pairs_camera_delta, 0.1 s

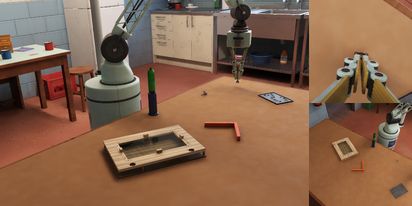R 462 -155 1789, 5 94 35, 94 8 -35, 3. Base. Camera 574, -5 -94 -35

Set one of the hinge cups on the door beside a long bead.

position x=-19 y=+15 z=-45 rotation rx=+0.0 ry=-2.5 rz=-0.4 grip=-3 | base forward=+0 left=+0 turn_left=+0.0
